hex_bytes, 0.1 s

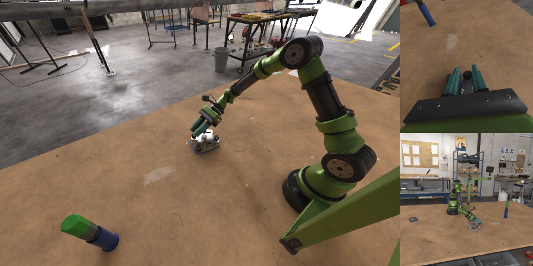R -20 474 490, -70 55 -46, -55 0 83, 27. Camera 550, 0 70 71, 100 0 0

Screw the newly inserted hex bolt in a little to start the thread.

8038068097FF66F7FCB78
